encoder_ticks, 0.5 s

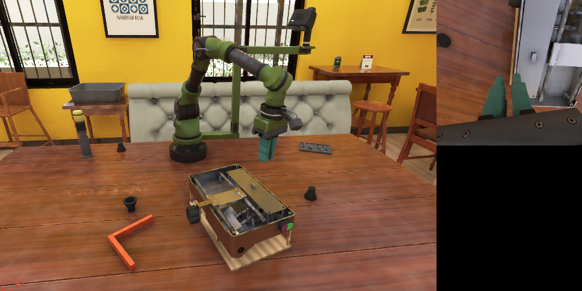R joints -22 30 9 76 -33 92 152, 419 222 193, -4 -4 -100, 55 -84 2, 14. Camera 1075 -5 535, -90 12 -42, 13 99 1
1794,2394,2154,2912,1669,3091,3774,14

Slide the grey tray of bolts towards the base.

1666,2373,2218,2862,1550,3259,3549,14
